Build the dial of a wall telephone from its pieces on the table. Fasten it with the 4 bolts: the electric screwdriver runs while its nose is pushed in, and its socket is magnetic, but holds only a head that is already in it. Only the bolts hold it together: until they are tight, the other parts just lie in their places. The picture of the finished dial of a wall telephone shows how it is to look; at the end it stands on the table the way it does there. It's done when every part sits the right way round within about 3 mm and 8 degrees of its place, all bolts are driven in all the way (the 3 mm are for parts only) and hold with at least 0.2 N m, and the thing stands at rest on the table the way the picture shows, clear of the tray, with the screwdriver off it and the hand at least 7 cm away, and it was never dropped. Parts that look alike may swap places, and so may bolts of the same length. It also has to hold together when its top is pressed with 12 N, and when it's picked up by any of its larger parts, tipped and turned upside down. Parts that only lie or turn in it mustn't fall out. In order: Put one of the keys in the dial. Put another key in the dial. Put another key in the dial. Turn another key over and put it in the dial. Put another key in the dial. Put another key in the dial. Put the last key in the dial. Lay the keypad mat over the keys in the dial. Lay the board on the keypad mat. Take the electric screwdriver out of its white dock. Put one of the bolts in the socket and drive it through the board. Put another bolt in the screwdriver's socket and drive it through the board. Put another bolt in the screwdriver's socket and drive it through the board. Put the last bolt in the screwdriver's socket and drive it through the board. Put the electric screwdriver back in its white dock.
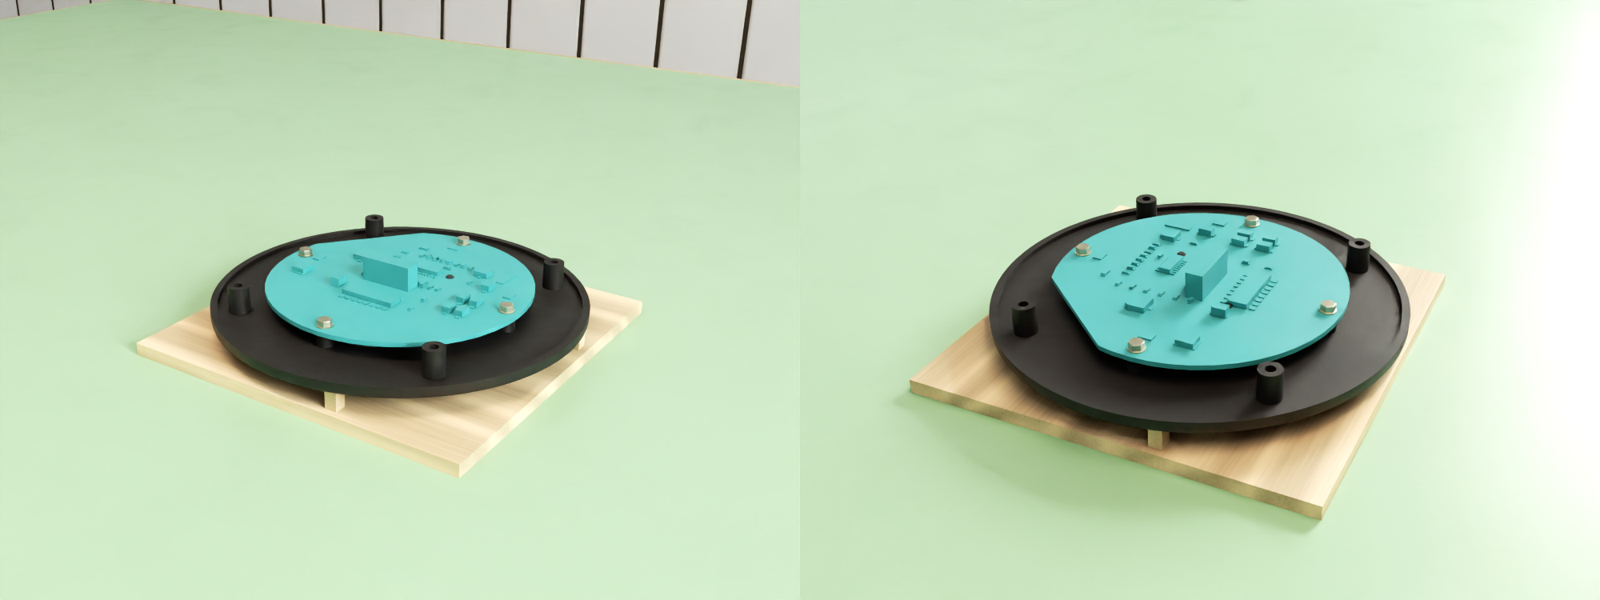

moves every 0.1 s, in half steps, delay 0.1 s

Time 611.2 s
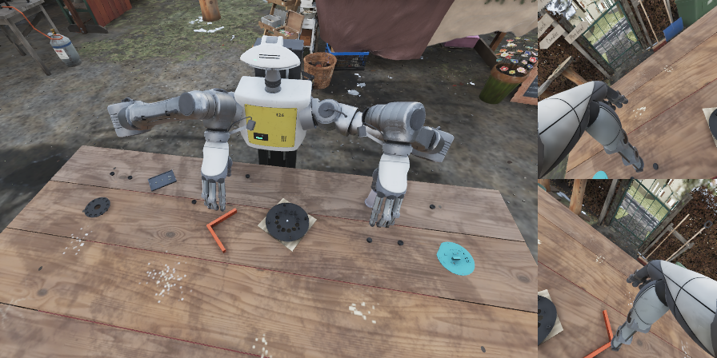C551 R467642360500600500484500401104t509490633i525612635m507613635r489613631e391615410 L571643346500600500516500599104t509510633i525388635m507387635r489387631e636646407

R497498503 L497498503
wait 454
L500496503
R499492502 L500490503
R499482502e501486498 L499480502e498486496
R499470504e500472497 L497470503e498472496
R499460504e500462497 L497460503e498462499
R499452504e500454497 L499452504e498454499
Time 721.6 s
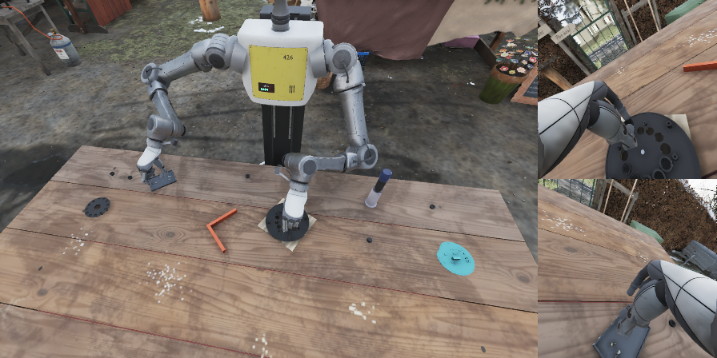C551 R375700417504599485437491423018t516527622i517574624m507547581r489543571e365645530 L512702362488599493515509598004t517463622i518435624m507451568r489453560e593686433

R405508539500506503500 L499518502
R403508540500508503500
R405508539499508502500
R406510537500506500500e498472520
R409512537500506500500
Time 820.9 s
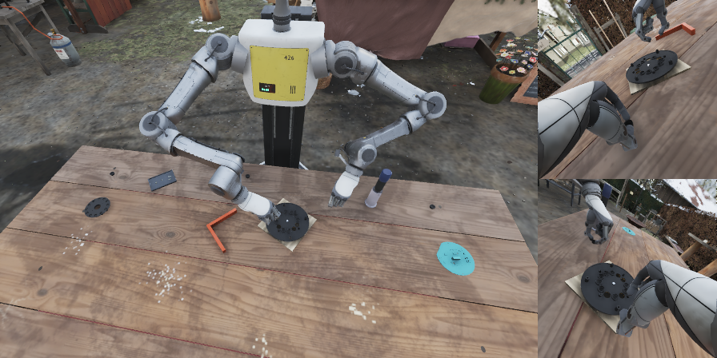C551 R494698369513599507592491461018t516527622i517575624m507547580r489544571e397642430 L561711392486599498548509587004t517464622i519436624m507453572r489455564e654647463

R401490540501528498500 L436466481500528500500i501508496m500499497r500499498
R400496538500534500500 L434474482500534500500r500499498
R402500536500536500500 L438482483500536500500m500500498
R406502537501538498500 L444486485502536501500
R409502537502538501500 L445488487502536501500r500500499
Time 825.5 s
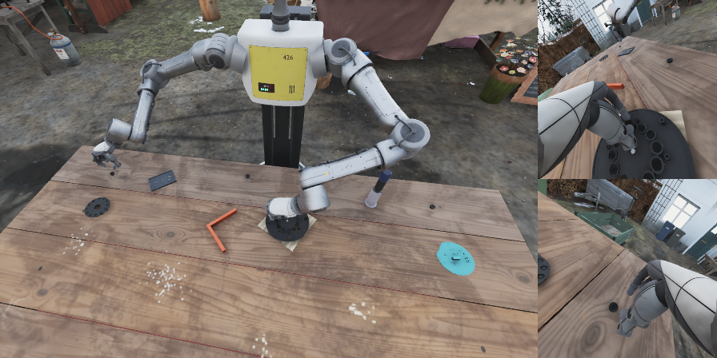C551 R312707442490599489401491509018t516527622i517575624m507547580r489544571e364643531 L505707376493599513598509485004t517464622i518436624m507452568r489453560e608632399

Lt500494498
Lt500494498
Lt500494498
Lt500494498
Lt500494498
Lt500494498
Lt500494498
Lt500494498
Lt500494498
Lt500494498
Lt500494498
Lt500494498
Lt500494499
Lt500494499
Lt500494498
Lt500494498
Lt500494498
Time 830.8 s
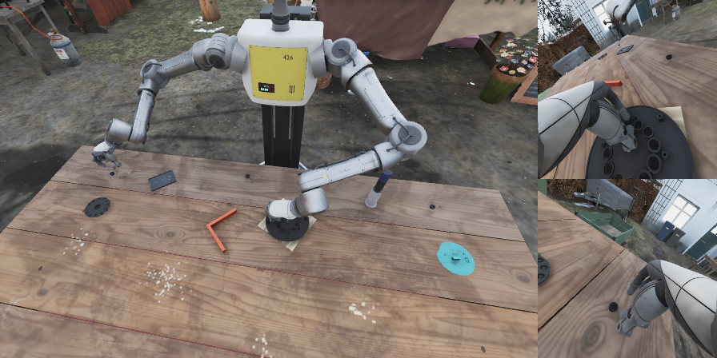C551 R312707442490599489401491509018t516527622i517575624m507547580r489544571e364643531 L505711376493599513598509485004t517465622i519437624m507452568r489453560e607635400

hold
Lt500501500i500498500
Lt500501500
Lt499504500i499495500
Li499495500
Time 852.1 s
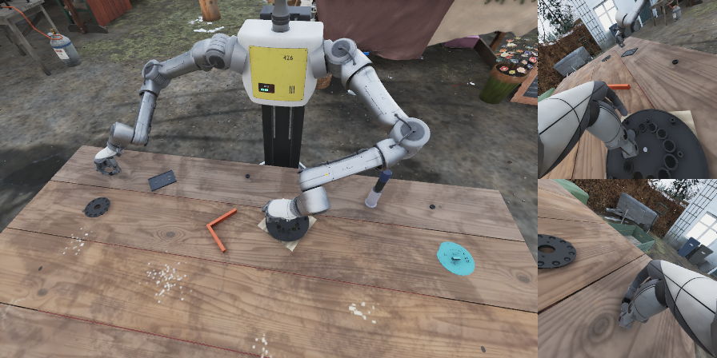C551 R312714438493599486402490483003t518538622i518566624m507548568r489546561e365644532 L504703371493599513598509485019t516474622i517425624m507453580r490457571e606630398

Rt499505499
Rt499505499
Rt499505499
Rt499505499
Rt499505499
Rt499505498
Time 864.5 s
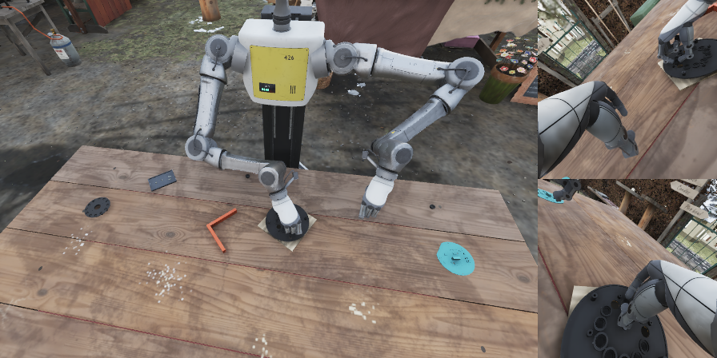C551 R521709363515599496535491407003t517537622i519565623m507548571r489545563e429672435 L583691370501600500549500587019t516474622i517425624m507453580r490457571e657608447

R501500498t498505498
R502500501t498505498
Rt498505499i501496499
R499498504t498506499
Rt498506499
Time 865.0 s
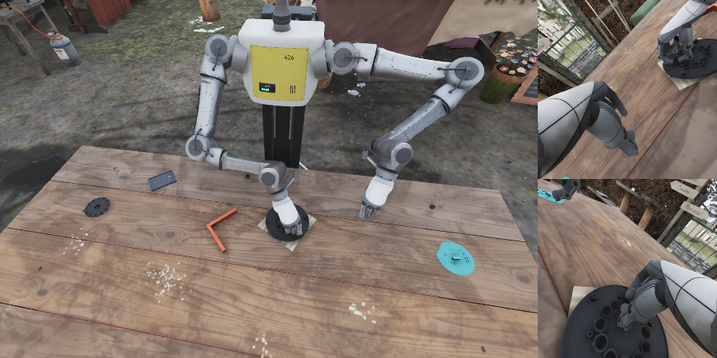C551 R521710363515599496535491407004t517537622i519564623m507548571r489545563e429672435 L583691370501600500549500587019t516474622i517425624m507453580r490457571e657608447

R497500503t498505498
Rt498505498
R497500500t498505498
R499500502t498504498i500496498
Rt499502499i500498499
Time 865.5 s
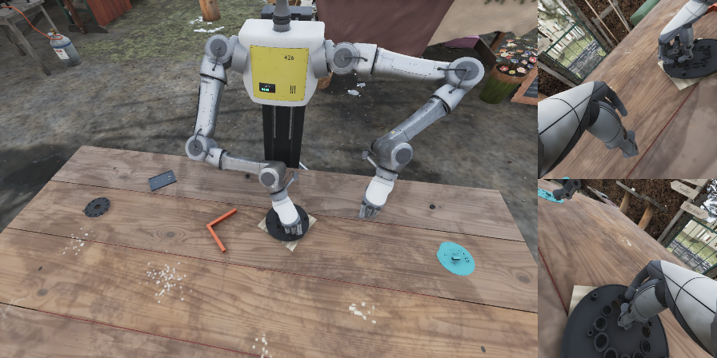C551 R521710363515599496535491407003t517537622i519565624m507548571r489545563e429673435 L583691370501600500549500587019t516474622i517425624m507453580r490457571e657608447

Rt500499500i500501500
hold
Rt500499500i500501500
Rt500498500i500502500
Rt500497500i500503500
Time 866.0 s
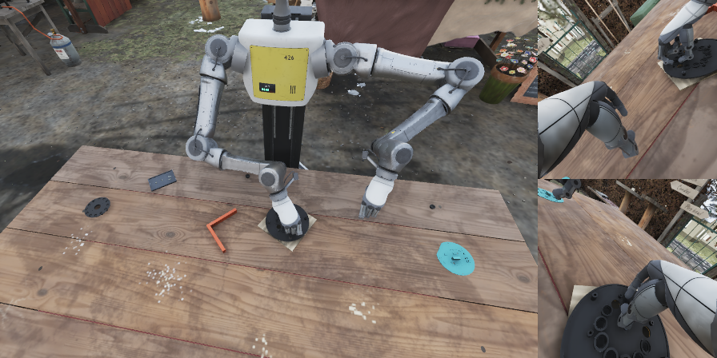C551 R521710363515599496535491407004t517536622i519566624m507548571r489545563e429673435 L583691370501600500549500587019t516474622i517425624m507453580r490457571e657608447

Rt499496500i499504500m500499504r500499503
Rm500499506r500499505
Ri499501500m500500506r500499506
Rm500500505
Rm500500502r500500503
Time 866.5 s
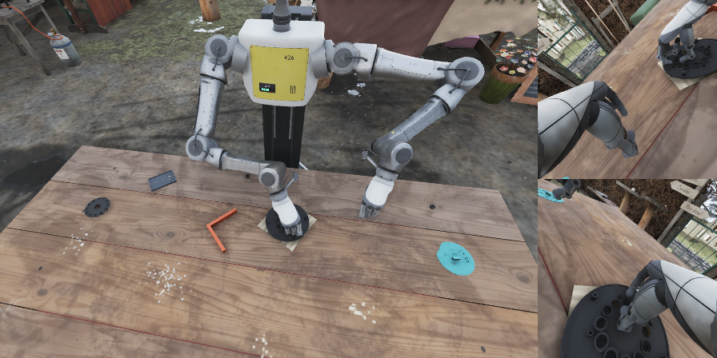C551 R521710363515599496535491407010t517532622i518570624m507547576r489544568e429673435 L583691370501600500549500587019t516474622i517425624m507453580r490457571e657608447

Rm500500502
hold
hold
Rm500500501
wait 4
R499488502
R497476500t500499500i500501500
R493468499t499495500i499504500e490482484
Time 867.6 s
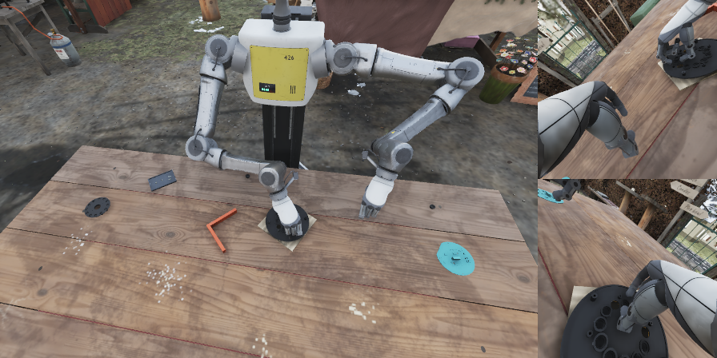C551 R521709363515599496535491407010t517532622i518570624m507547580r489544571e429673435 L583691370501600500549500587019t516474622i517425624m507453580r490457571e657608447

R486468498i499505500
R480472496
R477480493
R486488495t500499500
hold
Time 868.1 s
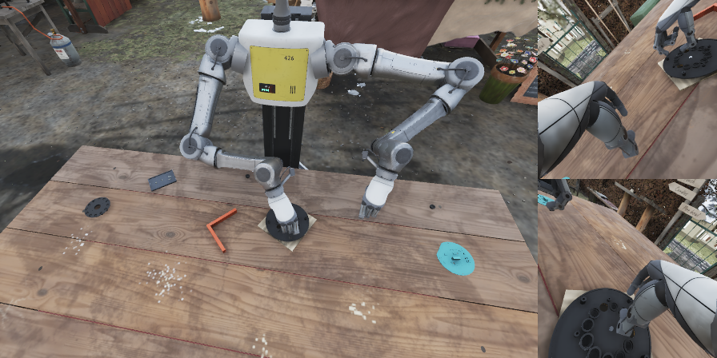C551 R517703362515599496535491407018t516527622i517575624m507547580r489544571e425669432 L583691370501600500549500587019t516474622i517425624m507453580r490457571e657609447

hold
hold
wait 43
R497494503 L493496505
R490480505 L482488511
R475466510 L463480521500504500500
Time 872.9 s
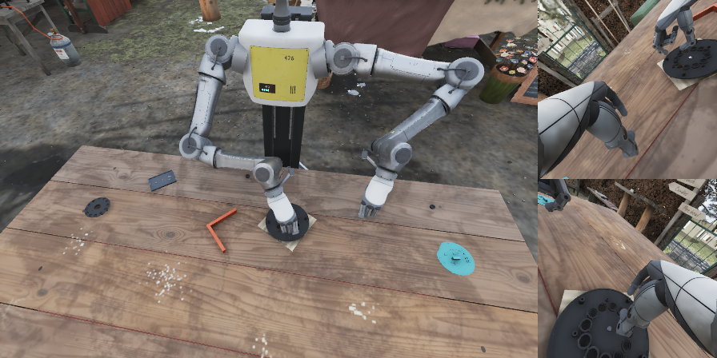C551 R517702362515599496535491407018t516527622i517575624m507547580r489544571e425668432 L582691370501600500549500587019t516474622i517425624m507453580r490457571e657609447

R446460519499500502500 L437482535499512502500
R421462529500502503500 L418490545499522502500
R405470536502504504500e421482529 L412498548500532503500
R402478539502506504500 L414502547500536503500
R402482539503506505500 L418506545500538503500
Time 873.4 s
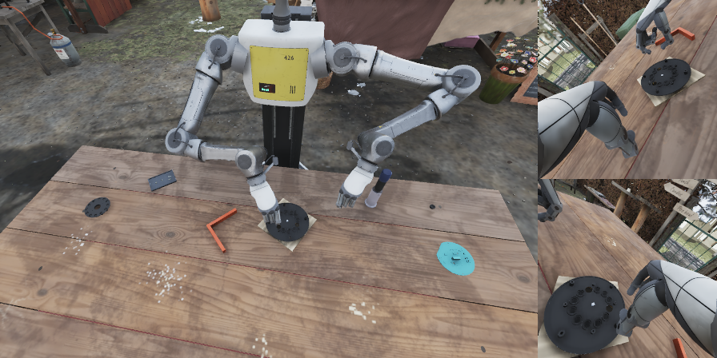C551 R499693368513599495533491406018t516527622i517575624m507547580r489544571e411665436 L564688379499600499564501577019t516474622i517425624m507453580r490457571e655613443

R403488540503506505500 L420508542502540504500e476520458
R403488540503506505500 L426508539502540504500
R402490542503506505500 L427504540502538504500
R402494542503506505500e427472553 L427504540503538503500
R402496542503508505500 L429504539503538503500
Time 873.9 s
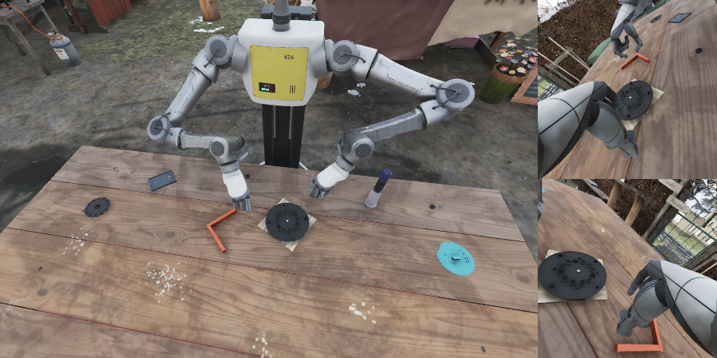C551 R476690377509600496529494404018t516527622i517575624m507547580r489544571e391661450 L546691389497600500585502553019t516474622i517425624m507453580r490457571e649619433

R403498540503508505500 L431508536502538504500
R405498539505508507500 L433508534502538504500
R405500536505506507500 L433508534503540503500
R403500535503506505500 L431508536502540501500
R404500533503506505500e446448567 L433510537502538501500
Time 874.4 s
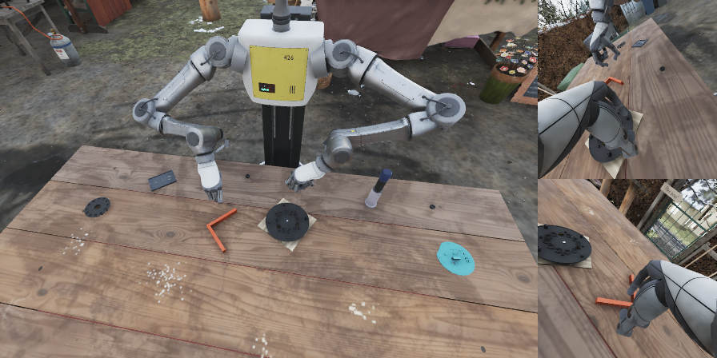C551 R448690388503600498522498403018t516527622i517575624m507547580r489544571e374653467 L525693399495600504599504516019t516474622i517425624m507453580r490457571e638623420

R413498533502506504500 L434512535503538503500
R434498527502504504500 L434512535503538503500
R457500518 L433512537503538503500
R479500508 L434510535504538501500
L437510535504538501500e414492446
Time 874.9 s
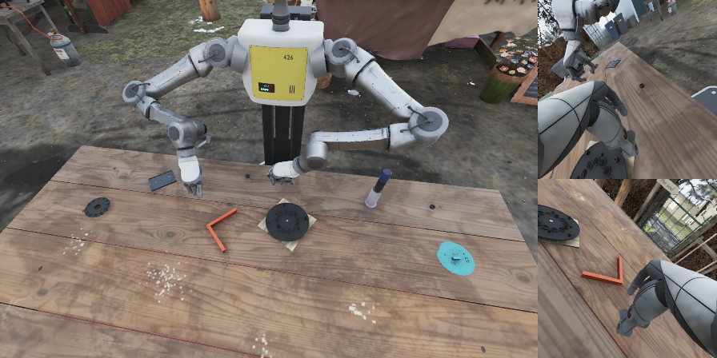C551 R431690394500600499519499402018t516527622i517575624m507547580r489544571e363642482 L509697408496600507599505484019t516474622i517425624m507453580r490457571e621626405

L436512537503538503500
L434512535502538501500
L434512535503538500500
L436512534503538500500
L434514535504538501500
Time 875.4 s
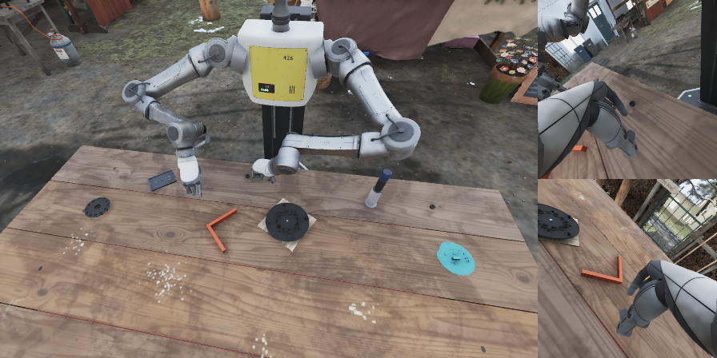C551 R430690394500600500519500402018t516527622i517575624m507547580r489544571e363642483 L492700417499599511587507451019t516474622i517425624m507453580r490457571e597626393

L431516536503538500500
L429520539503538500500
L432520538502534501500e395526498
L445520532502522501500
L466518521500510500500
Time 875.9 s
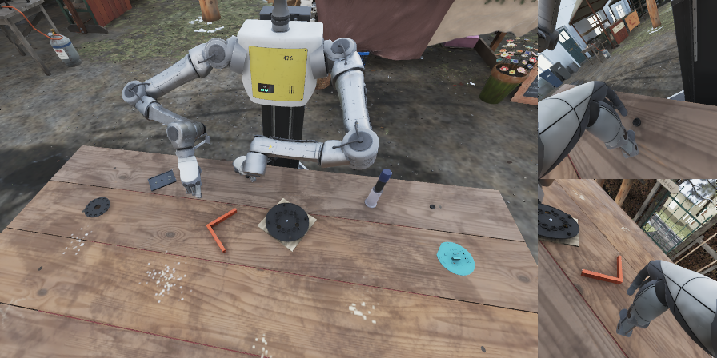C551 R430690394500600500519500402018t516527622i517575624m507547580r489544571e363642483 L472706427503599514564509423019t516474622i517425624m507453580r490457571e569632390

L485510511
hold
hold
hold
hold
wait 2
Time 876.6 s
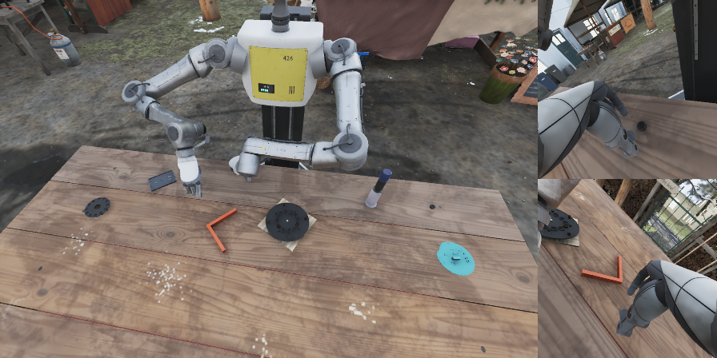C551 R430690394500600500519500402018t516527622i517575624m507547580r489544571e363642482 L468708429504599514562509422019t516474622i517425624m507453580r490457571e562634390

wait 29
L505500504
L512506508
L516514512
L518522513
L516526512
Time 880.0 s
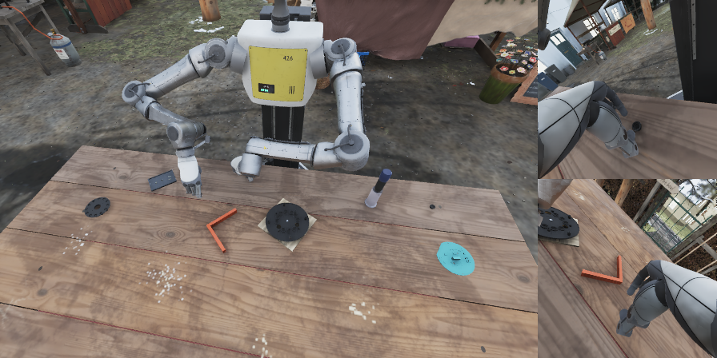C551 R430690394500600500519500402018t516527622i517575624m507547580r489544571e363642482 L471710430504599514562509422019t516474622i517425624m507453580r490457571e564635391

L511524509
L505518504
L500510503
L500504503
hold
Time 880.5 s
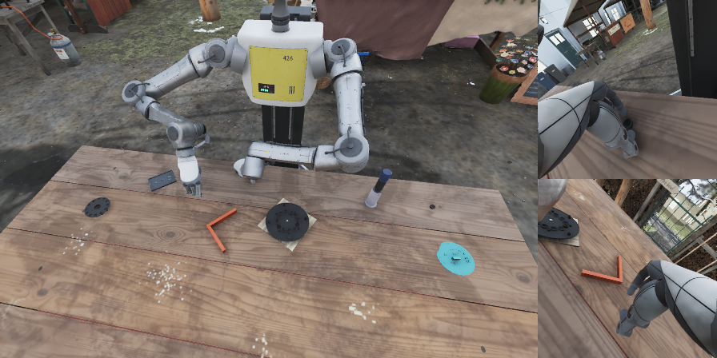C551 R430690394500600500519500402018t516527622i517575624m507547580r489544571e363642482 L472715432504599514562509422019t516474622i517425624m507453580r490457571e565639392

hold
hold
hold
hold
hold
hold
hold
Lt500499501
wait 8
Lt500500499
hold
hold
hold
hold
Lt500500501
hold
L504494501
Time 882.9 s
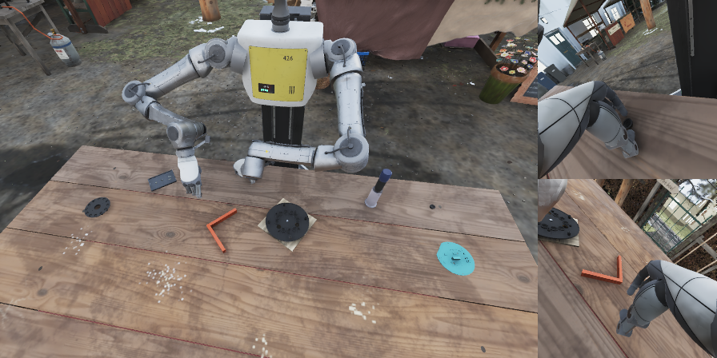C551 R430690394500600500519500402018t516527622i517575624m507547580r489544571e363642482 L472715432504599514562509422018t516473622i517425624m507453580r490457571e565639392

L504492501
L503494500
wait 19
Lt501497500i501503500
Lt501495500i501505500
Lt501495500i501505500
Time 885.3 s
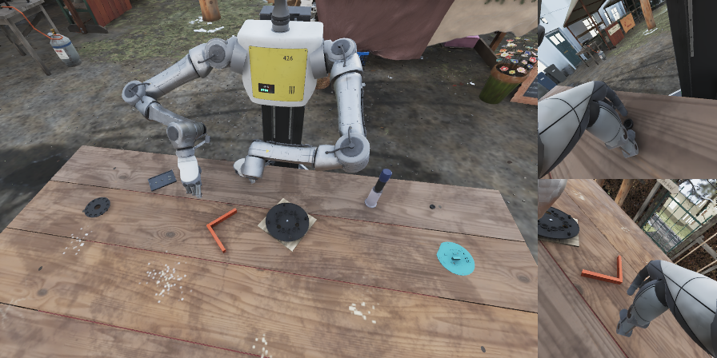C551 R430690394500600500519500402018t516527622i517575624m507547580r489544571e363642482 L472715432504599514562509422017t516473623i517425624m507453580r490457571e565638392

Lt501495500i500505500
Lt501494500i500505500
Lt501494500i500505500
Lt501494500i501505500
Lt500499499i500501499
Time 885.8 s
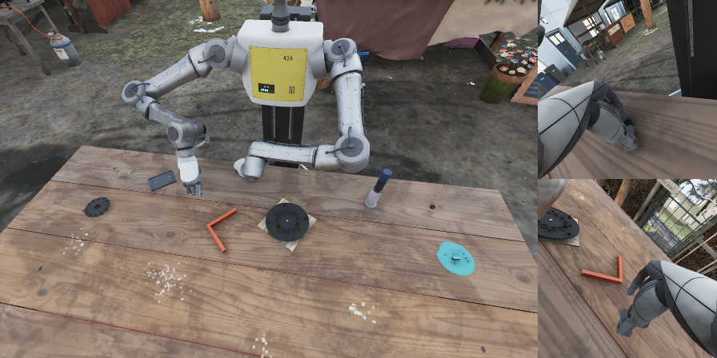C551 R430690394500600500519500402018t516527622i517575624m507547580r489544571e363642482 L472715432504599514562509422005t517464623i518433624m507453580r490457571e565638392

Lt500497498i500504498m500500499r500500499
Lt500495498i500505498m500500497r500500497
Li501505498m500500496
Lr500500497
Lt500494498i501505498m500500497r500500497
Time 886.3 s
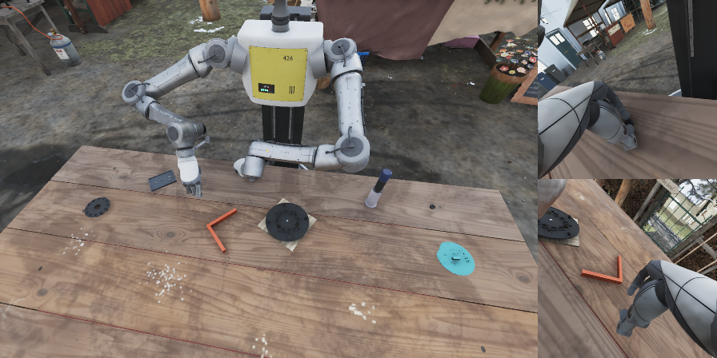C551 R430690394500600499519500402018t516527622i517575624m507547580r489544571e363642482 L472714432504599514562509422004t517463622i518434624m507453577r490457569e565638392

Lt501493498i501506498m500500497r500500497
Lt501493498m500500497r500500497
Lt501493498i501506497m500500497r500499497
Lt501493498m500500497r500499497
Lt501493498m500500497r500499497
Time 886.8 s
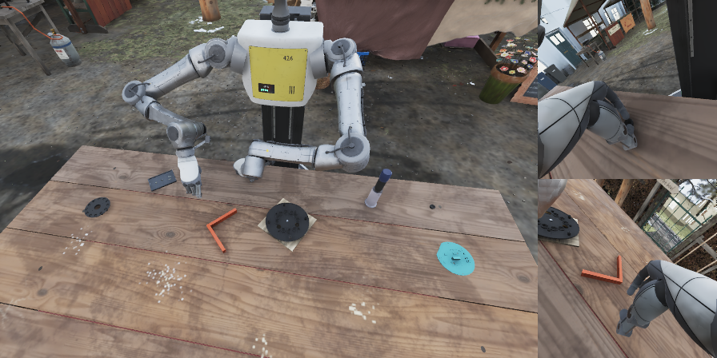C551 R430690394500600500519500402018t516527622i517575624m507547580r489544571e363642482 L472714432504599514562509422004t517463622i519434624m507453573r490456564e565638392

Lt501493498m500500497
Lt501493498m500499497r500499498
Lt501493498
Lt501494498r499498499
hold
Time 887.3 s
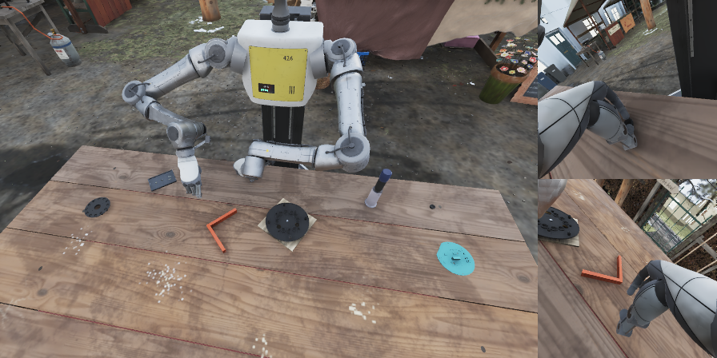C551 R430690394500600500519500402018t516527622i517575624m507547580r489544571e363642482 L472714431504599514562509422004t517463622i519434623m507452568r489454560e565638392

hold
L503494503
L503486503
L505474494
L512468481e509474492
L521466458500490500500
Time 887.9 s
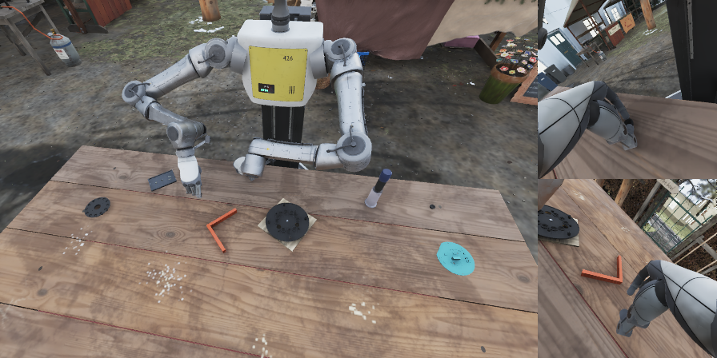C551 R430690394500600500519500402018t516527622i517575624m507547580r489544571e363642482 L473712431504599514562509422004t517463622i519434623m507452568r489453560e566637391

L533466438500478500500
L540474431500468500500
L544480432500464500500
L540486437500462500500
L534488440500462500500e560480507
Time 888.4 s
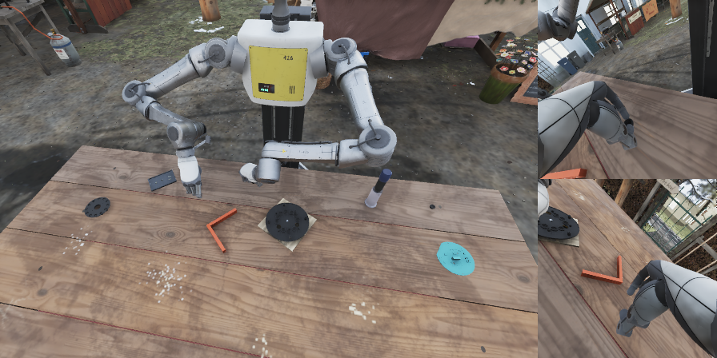C551 R430690394500600500519500402018t516527622i517575624m507547580r489544571e363642483 L482704414500599514579509439004t517463622i519434623m507452568r489453560e581630390

L533490441500462500500
L533490441500462500500t501493498
L533494441499462502500t501493498
L533494444499462502500t501493498
L533494444500462500500
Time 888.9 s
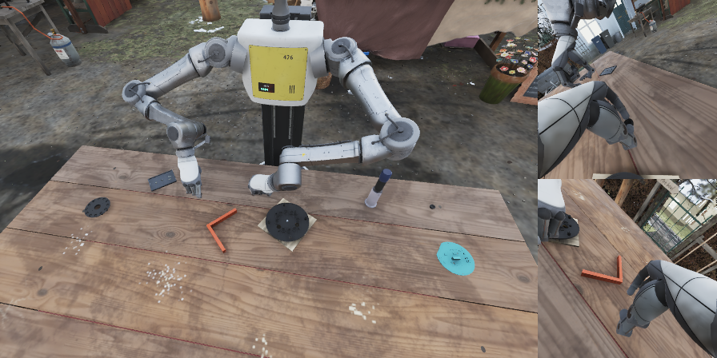C551 R430690394500600500519499402018t516527622i517575624m507547580r489544571e363641483 L489702399496599514594509467004t517463622i519434623m507452568r489453560e596625393

L532496443498462499500
L532498443497462500500
L533500444499460502500
L536504444499460502500
L535506443499462502500e529516518
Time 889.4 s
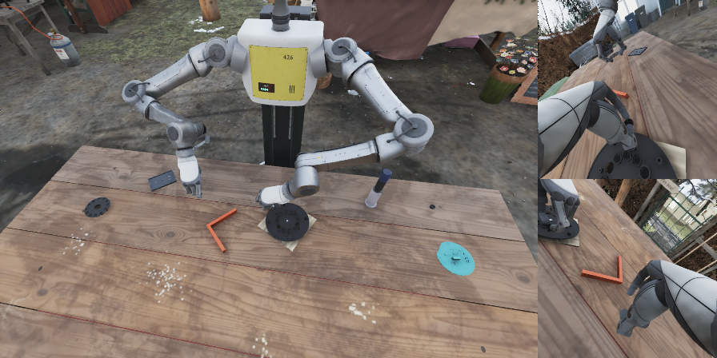C551 R430690394500600499519499402018t516527622i517575624m507547580r489544571e363641483 L498702382491599511599509505004t517463623i519434623m507452568r489453560e607625397

L533510441498462499500
L534514440498464499500
L528520450499472502500
L520524465499484502500
L510518482497492500500
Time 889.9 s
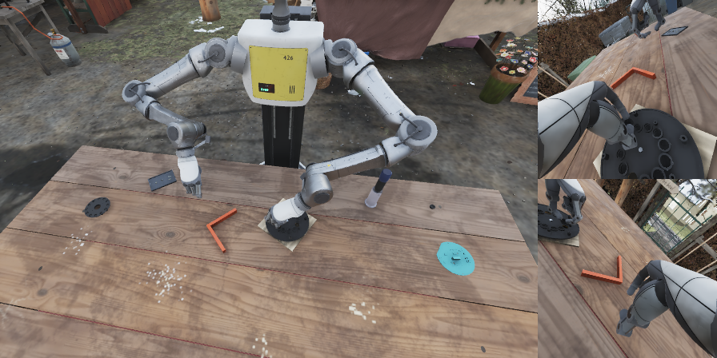C551 R430690394500600499519500402018t516527622i517575624m507547580r489544571e363642483 L506706367488599508593509534004t517463623i519434623m507452568r489453560e614631402

hold
hold
hold
hold
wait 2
Li501506498
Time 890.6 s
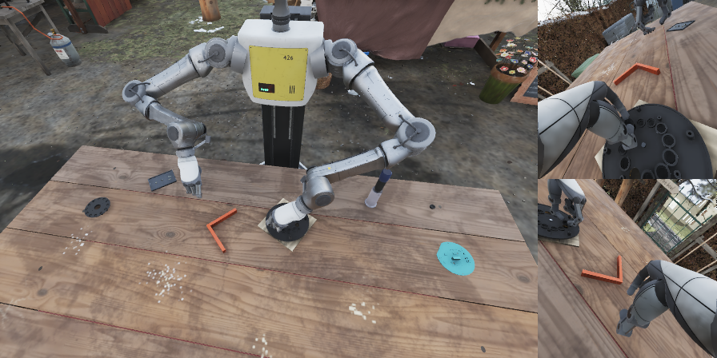C551 R430690394500600500519500402018t516527622i517575624m507547580r489544571e363642483 L506707365488599507593509536004t517463623i519434623m507452568r489453560e614633403

L502498501t501493497
hold
Li501507497
Lt501494498
hold
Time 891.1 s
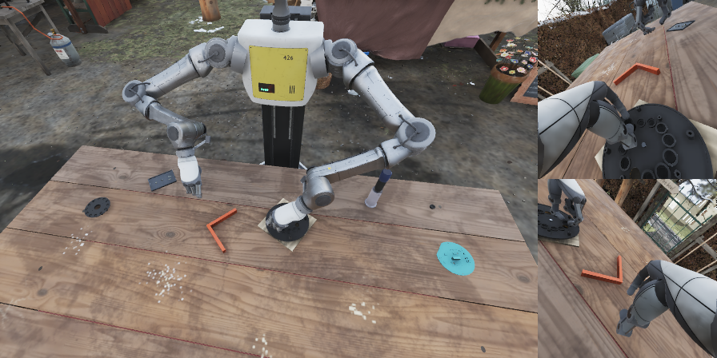C551 R430690394500600500519500402018t516527622i517575624m507547580r489544571e363642483 L506707365488599507593509536004t518462622i518433624m507452568r489453560e614633403

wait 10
Lt500494498
hold
Lt500494498
Lt500494498
Lt500494498
Lt500494498
Lt500494498
Lt500494498
Lt500494498
Lt500494498
Lt500494498
Lt500494498
Lt500495498
hold
hold
L502502501t500494498
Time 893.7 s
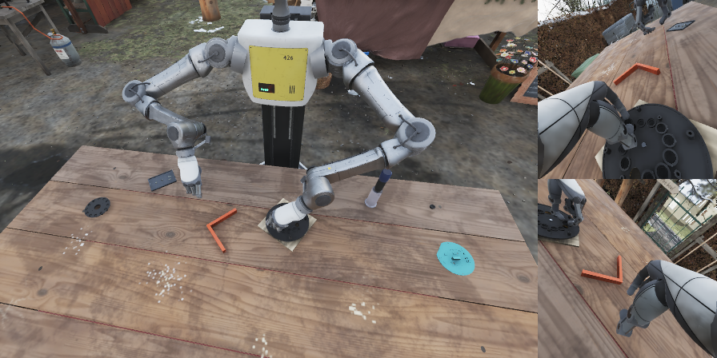C551 R430690394500600500519500402018t516527622i517575624m507547580r489544571e363642483 L506707365488599507593509536004t518463622i518434624m507452568r489453560e614633403

L502508501t500494498
L502510501t500494498
L503508503t500494498
L503504503t500494498
L502502501t500494498
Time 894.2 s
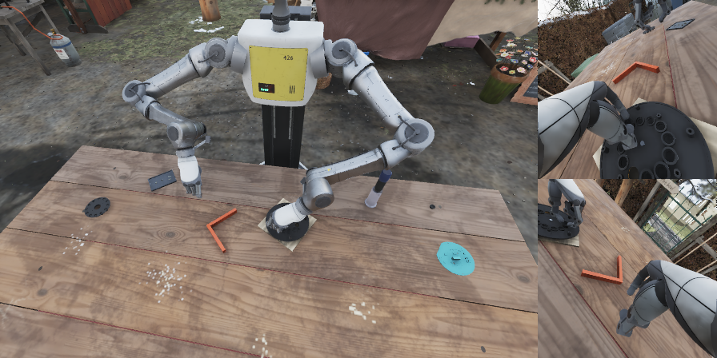C551 R430690394500600500519500402018t516527622i517575624m507547580r489544571e363642483 L506709365488599507593509536004t518463622i518434624m507452568r489453560e614634403

L502500501t500494498
L502500504t500494498
Lt500494498
L499498502t500494498
Lt500494498
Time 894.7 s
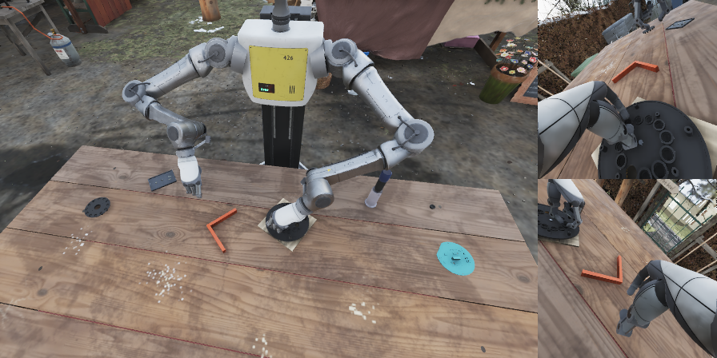C551 R430690394500600500519500402018t516527622i517575624m507547580r489544571e363642483 L507710366488599507593509536004t518463622i518434624m507452568r489453560e614635403

L498500499t500494498
L501500498t500494498
L503500500t500493498
Lt501493498
L503500503t501493498
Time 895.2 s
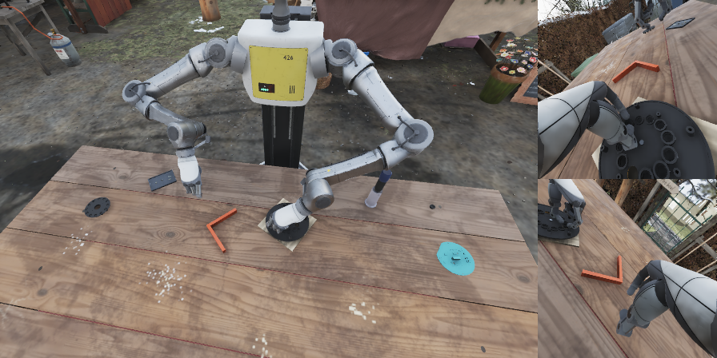C551 R430690394500600499519500402018t516527622i517575624m507547580r489544571e363642483 L507710365488599507593509536004t517464622i519434623m507452568r489453560e614635403

L502500504t501493498
Lt501493498
L500500503t500493498
hold
L502500501
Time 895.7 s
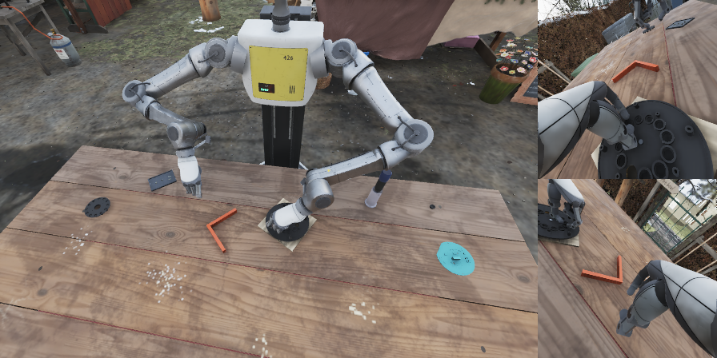C551 R430690394500600500519500402018t516527622i517575624m507547580r489544571e363642483 L507710365488599507593509536004t517463623i518434624m507452568r489453560e614635403

L502502501t501494498
Lt500497499i500503499
L500500503t500501500i500499500
hold
hold
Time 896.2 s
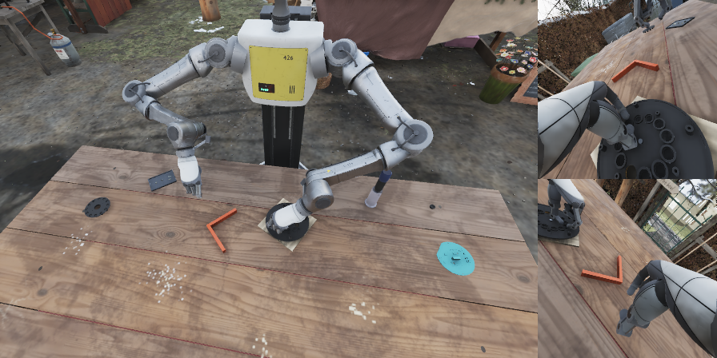C551 R430690394500600500519500402018t516527622i517575624m507547580r489544571e363642483 L507711365488599507593509536004t517463623i518434624m507452568r489453560e614636403

Lt500503500i500497500m500501502r500501502
Lt499504500m500501506r500501505
Lm500502508r500501506
Lm500501508r500501506
Lm500500506r501501505
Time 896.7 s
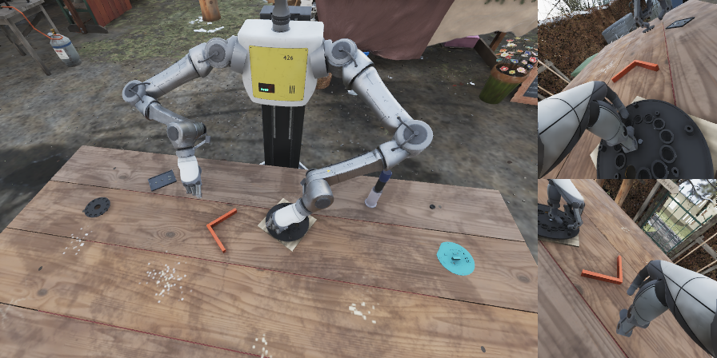C551 R430690394500600500519500402018t516527622i517575624m507547580r489544571e363642483 L507711365488599507593509536009t517467623i518431624m507453573r489454565e614636403

Lr501502504
hold
hold
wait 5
L502492501
L500482500
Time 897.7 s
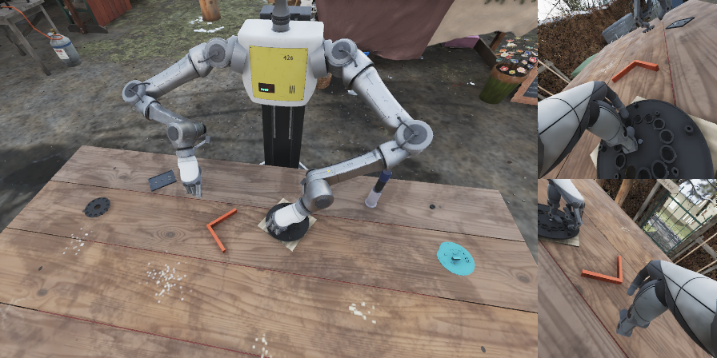C551 R430690394500600500519500402018t516527622i517575624m507547580r489544571e363642483 L507711365488599507593509536010t517468623i518431624m507453579r490457570e614636403

L501472496t499503500i499497500
L505468488t499506500i499495500
L508470485i499495500m500500501r500500501
L507478483
L508486485
